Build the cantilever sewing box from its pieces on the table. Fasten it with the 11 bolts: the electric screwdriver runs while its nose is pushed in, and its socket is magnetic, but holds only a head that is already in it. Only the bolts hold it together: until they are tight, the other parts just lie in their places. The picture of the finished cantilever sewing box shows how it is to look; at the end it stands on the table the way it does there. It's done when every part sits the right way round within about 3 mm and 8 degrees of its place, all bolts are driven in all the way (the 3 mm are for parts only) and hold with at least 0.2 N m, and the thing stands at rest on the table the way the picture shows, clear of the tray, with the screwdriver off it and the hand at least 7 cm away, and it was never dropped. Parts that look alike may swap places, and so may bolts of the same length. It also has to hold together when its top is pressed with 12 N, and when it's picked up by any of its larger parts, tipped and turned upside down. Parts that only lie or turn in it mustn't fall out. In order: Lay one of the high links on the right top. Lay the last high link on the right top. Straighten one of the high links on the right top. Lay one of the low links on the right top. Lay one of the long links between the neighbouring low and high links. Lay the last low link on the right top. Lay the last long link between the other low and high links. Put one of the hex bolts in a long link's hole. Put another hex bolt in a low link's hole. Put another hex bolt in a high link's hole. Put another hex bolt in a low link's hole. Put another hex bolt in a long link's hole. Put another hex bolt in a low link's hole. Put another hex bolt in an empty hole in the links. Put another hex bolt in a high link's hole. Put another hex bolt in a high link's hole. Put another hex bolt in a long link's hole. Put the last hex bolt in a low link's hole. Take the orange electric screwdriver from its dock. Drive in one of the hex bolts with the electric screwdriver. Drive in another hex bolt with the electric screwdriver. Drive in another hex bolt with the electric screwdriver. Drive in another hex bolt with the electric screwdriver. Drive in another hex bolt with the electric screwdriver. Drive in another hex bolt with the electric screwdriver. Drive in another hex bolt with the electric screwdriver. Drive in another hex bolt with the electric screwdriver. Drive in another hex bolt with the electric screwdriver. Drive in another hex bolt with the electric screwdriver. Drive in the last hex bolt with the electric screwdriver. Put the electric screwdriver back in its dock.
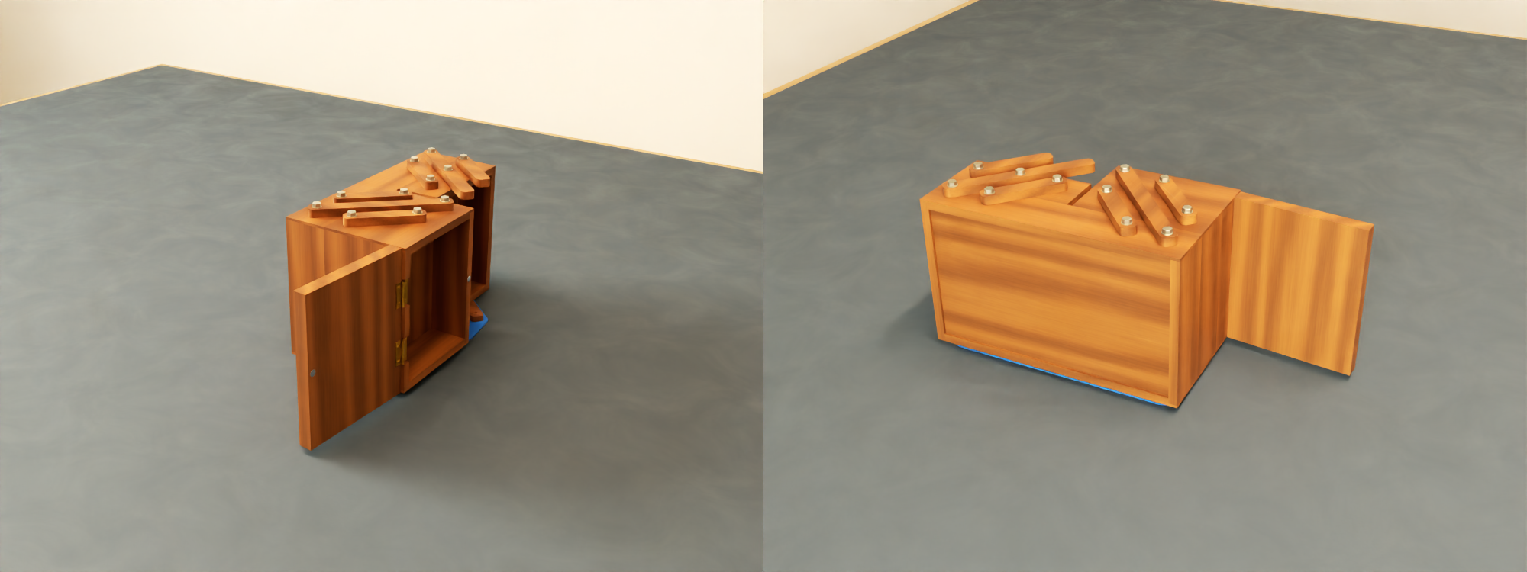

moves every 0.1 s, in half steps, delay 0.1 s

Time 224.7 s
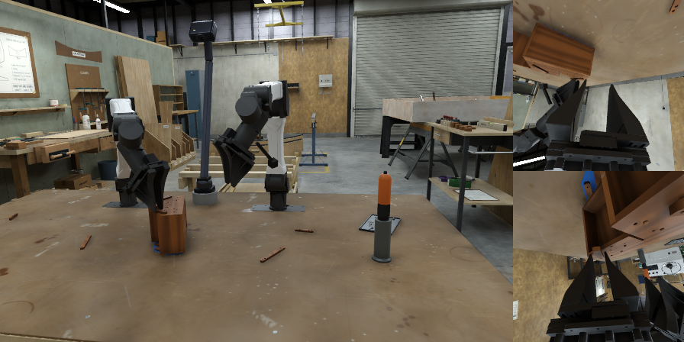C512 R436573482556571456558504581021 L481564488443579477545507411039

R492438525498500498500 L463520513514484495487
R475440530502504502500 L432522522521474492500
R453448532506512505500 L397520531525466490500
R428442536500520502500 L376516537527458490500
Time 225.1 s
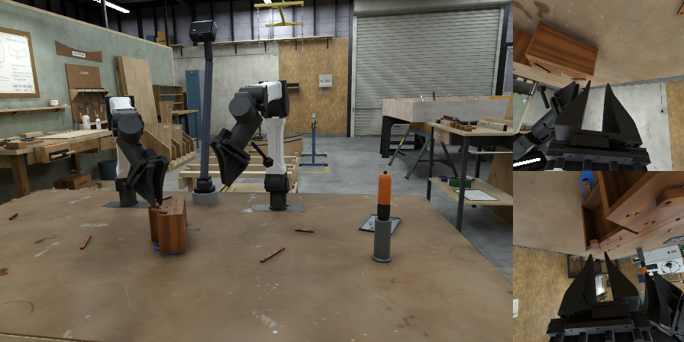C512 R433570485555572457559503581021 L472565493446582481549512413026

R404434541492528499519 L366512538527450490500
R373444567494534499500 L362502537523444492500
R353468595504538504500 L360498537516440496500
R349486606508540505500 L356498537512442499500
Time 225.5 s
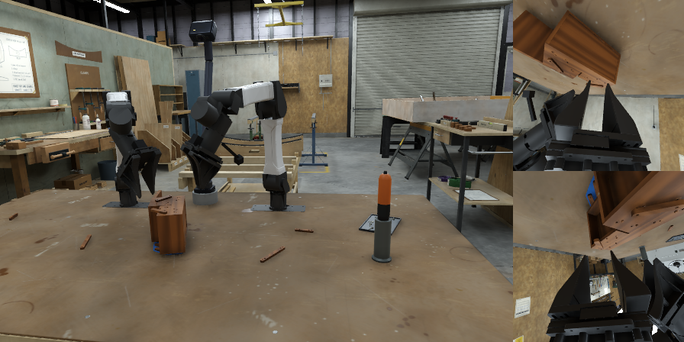C512 R417563494548572450569504572040 L452567501452586483562519424026

R353500611511542507500 L350498532508448505500
R355510613513544507500 L363512525
R357510613516544505500 L382530519504468504500
R368504602512542505500 L416546514504474502500
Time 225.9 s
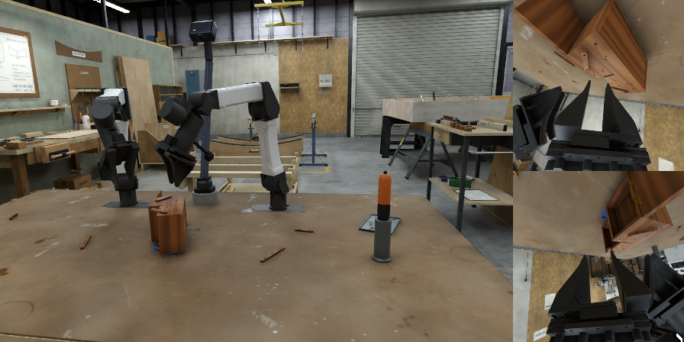C512 R400563507538575446579503561040 L436568507454587480571522433026

R383496590508540503500 L449554509504480500500
R409494572504532502500 L474540504
R433496554504526500500 L492520501498488504500
R454500536504518500500 L500510500
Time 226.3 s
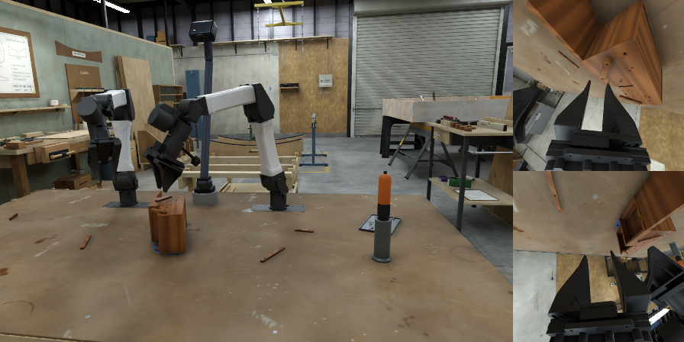C512 R386561517529575440588504547040 L430573510455587479575523437026

R472506523 L502502500
L500496500
hold
R493510515506506501500
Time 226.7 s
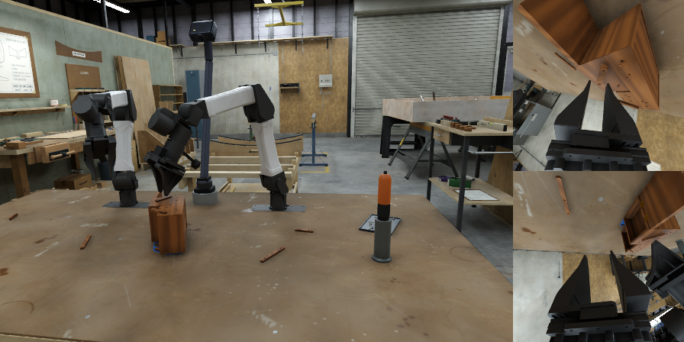C512 R383560518527575439589504545040 L431575510456587479575523439026

R493510515
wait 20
L500498500498498502500
L498514500502498496500
L498524498505500494500
L498528498
L500532498507500495500
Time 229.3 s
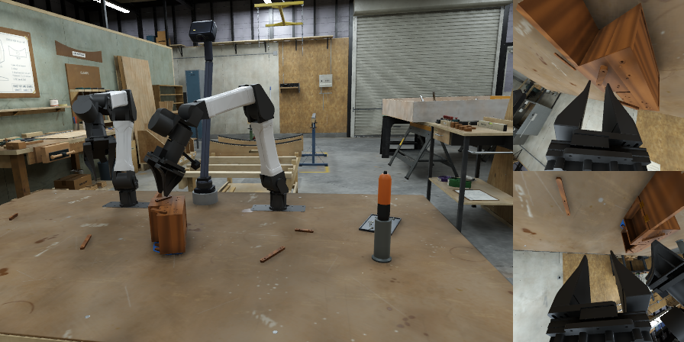C512 R383560518527575439590504544040 L430576509457588479576523439026

L498530500
L498524500
L498520502504500496500
hold
hold
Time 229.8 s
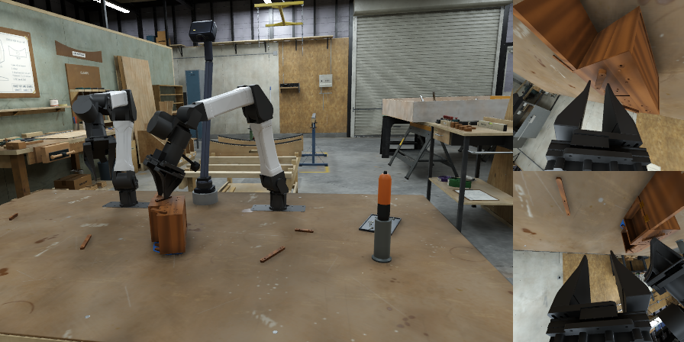C512 R383560518527575439590504544040 L430577509457588480576522439026

hold
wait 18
L500502500500500500500
L500486500498500502473
L500482500498500504500
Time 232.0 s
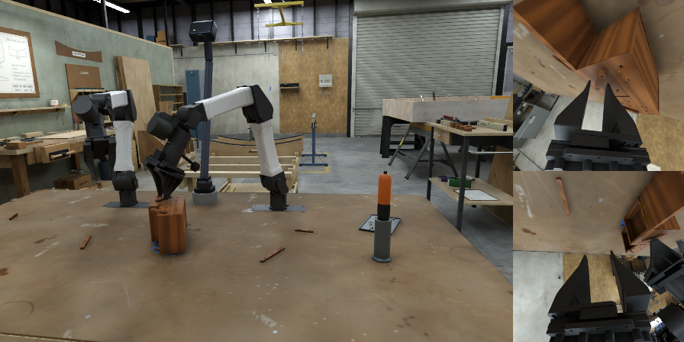C512 R383560518527575439590504544040 L430577509458588479576522439010

hold
L500482500
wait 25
R497506512504508496500
R527492492495528471500 L500476500497500506500
R561476474486554438500 L500470500495500506500
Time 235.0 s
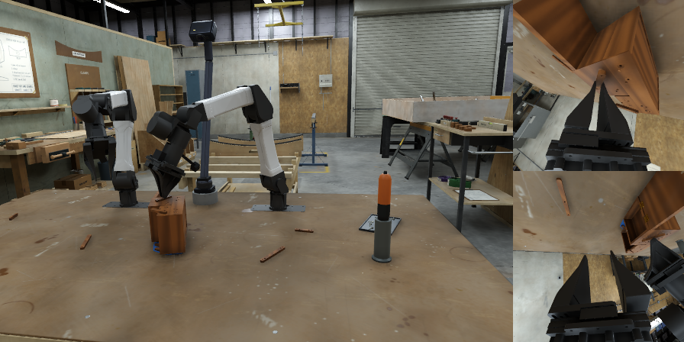C512 R383560518527575439590503543040 L431577509457588479576522439009

R585470468482572410500 L500466500495500508500
R597466467482582392500 L502466500493500505500
R595460471483584380500 L510474497490500495500
R585458474488582372500 L518486496486498481500
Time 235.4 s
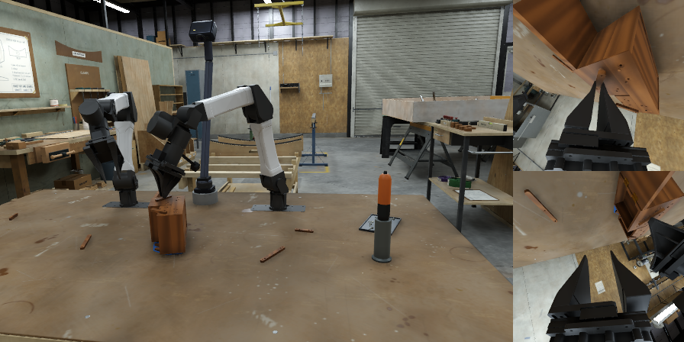C512 R394561517532562428594470516040 L431576509457588479576522439009

R576454477491574365500 L519490494481498470500
R572452479493566361500 L511488491475500468500
R571458489495554365500 L491490493474502474500
R570470501498540375500 L479502492476504480500
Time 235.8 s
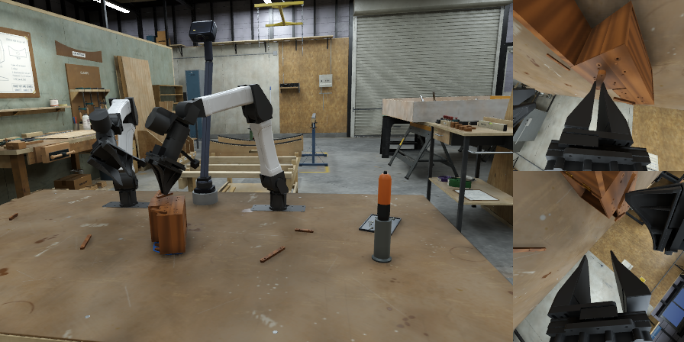C512 R404561517537541417562422489040 L430573509465589470578509438009

R566492508504526396500 L486520497484506480500
R557512509508518418500 L498532502492504483500
R544518506509510443500 L506520501493504489500
R532520505508506463500 L510500501492502495500
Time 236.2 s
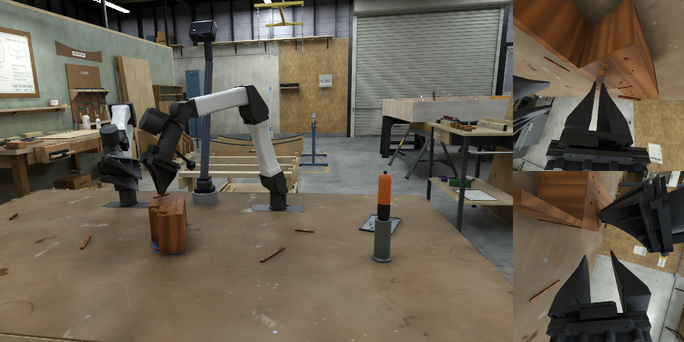C512 R412565520543532416530407480040 L429575509469589466577502436009

R520516502506504476500 L510494501
hold
hold
hold
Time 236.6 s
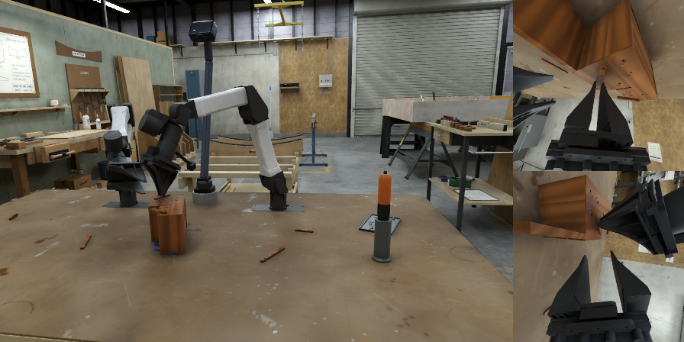C512 R414566520545531416524405478040 L430576509470589466577501437009

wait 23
L506496503498504498500
L510510503503504494500
L512520503505504490500
hold
L510522505
L507524507505504490500
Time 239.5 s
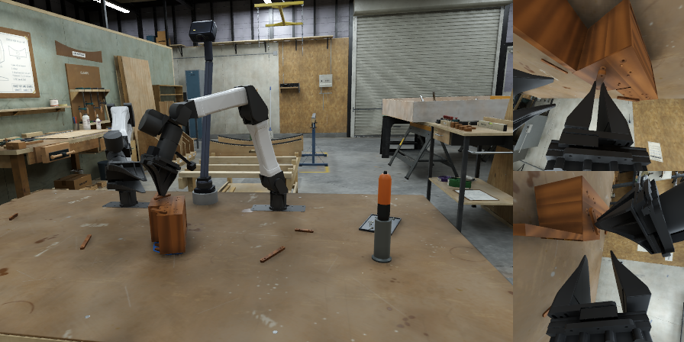C512 R414565520545530416523405478040 L430576509471589466577501436009

L506524505
L504526502505502492500
L504528500
L506528497503502490500
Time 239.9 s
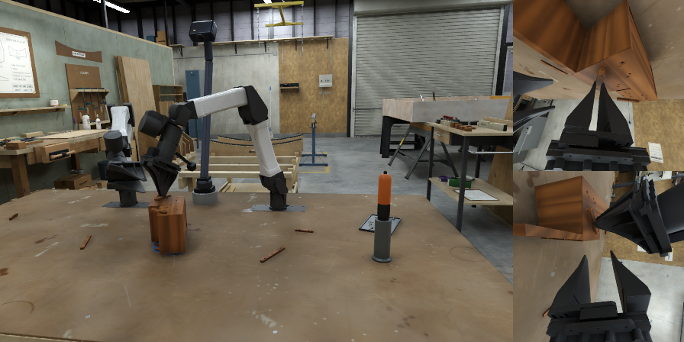C512 R414565520545530416523405478040 L430577509472590466577500436009

L506528499503504492500
L500526504505506494500
L495526508506506499500
L491524509508500501500
L492524503506496501500
L497522494500494498500
L499520488496494496500
L499522484494498495500
L495522487496502496500
L486522497502506500500
L478522504506506505500
L474520504507502509500
L484526504508498503500
L507536507509496491500
L523544510510498483500
L525548516514502481500
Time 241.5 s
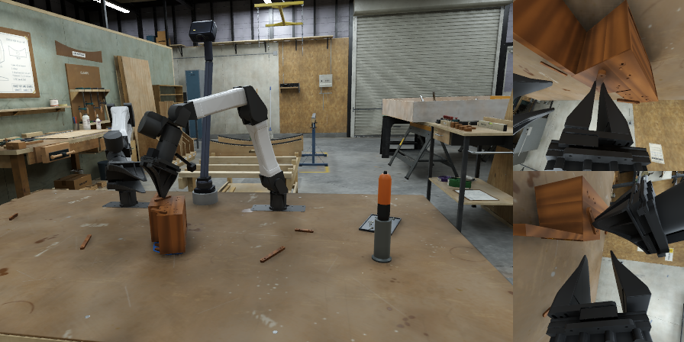C512 R414566520545530416523405478040 L430577510472590467577500436009

L520546518514504483500
L515536513511502487500
L511532509509500489500
L511530507
L511530507507500491500
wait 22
L511530509509500491514
L511530509509500491511
hold
hold
hold
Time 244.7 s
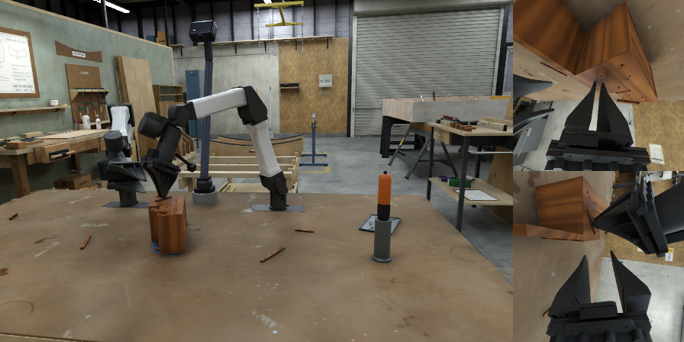C512 R414566520545530416523405478040 L430578509473590467577500436009

hold
L511528509507500491500
hold
hold
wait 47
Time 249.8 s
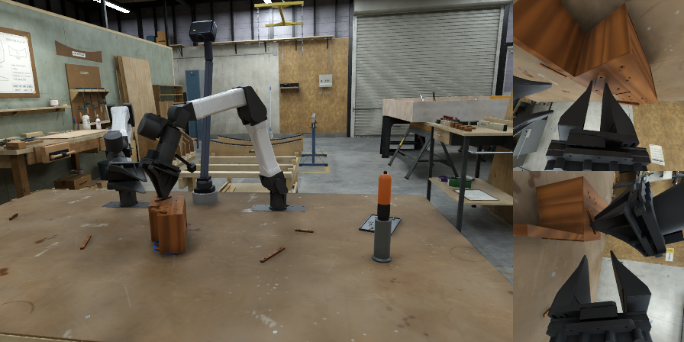C512 R414566520545531416523405478040 L431578509473591467577500436020

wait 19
L509518507505500492500
L506492503500500500500
L504468500495500508500
L504458500493500509500
L506450503
L516442505494506503500
L529442511496512496500
L549450511497522490500
